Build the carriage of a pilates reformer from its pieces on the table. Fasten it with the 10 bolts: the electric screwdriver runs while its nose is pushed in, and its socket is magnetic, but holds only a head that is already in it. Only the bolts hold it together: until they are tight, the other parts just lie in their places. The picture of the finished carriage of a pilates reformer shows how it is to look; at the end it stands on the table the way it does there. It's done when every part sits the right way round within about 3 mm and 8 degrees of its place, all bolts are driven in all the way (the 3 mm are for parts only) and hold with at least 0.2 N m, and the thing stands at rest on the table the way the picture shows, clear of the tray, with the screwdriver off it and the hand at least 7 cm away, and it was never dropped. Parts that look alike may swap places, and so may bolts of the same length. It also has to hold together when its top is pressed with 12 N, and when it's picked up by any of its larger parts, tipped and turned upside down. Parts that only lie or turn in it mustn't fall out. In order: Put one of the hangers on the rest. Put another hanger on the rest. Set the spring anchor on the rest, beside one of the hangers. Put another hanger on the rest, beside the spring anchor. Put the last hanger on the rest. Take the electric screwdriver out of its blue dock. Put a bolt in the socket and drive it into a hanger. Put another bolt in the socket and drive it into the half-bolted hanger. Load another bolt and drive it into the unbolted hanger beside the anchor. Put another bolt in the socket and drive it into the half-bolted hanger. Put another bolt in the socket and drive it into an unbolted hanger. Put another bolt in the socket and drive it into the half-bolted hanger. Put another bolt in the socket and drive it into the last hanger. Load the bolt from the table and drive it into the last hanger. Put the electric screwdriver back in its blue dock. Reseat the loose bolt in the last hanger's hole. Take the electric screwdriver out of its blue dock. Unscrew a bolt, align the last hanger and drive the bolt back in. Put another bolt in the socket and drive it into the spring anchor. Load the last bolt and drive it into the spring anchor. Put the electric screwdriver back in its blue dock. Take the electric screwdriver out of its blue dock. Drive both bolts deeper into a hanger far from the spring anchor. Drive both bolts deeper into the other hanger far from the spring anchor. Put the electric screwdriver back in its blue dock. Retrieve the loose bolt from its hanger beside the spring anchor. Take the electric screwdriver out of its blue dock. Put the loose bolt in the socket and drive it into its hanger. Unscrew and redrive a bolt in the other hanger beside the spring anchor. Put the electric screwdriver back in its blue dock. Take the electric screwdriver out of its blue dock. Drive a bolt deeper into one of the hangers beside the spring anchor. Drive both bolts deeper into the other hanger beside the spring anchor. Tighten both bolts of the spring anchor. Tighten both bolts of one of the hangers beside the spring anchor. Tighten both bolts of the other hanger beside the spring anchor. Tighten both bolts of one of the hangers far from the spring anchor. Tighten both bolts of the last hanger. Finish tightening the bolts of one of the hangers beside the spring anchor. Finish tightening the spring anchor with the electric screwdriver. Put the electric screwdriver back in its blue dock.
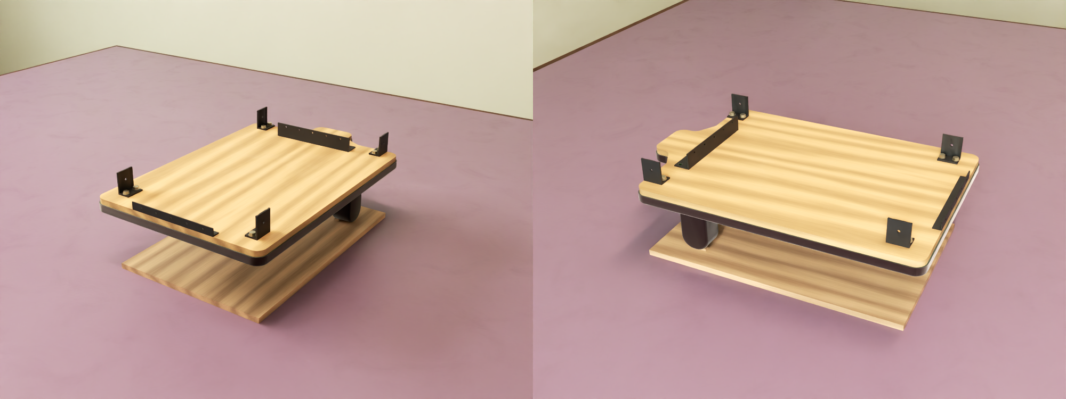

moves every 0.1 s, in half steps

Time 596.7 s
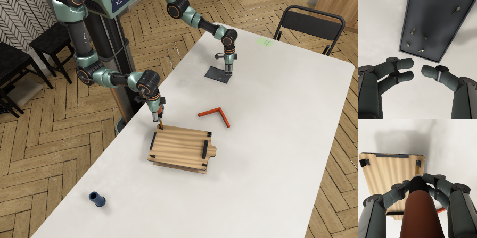C556 R467720404503600506511494599019t500482645i512516646m488518646e396680436 L563760506511599488523509597011t500515630i512486631m488487631e490676547

hold
Rm500472486
hold
hold
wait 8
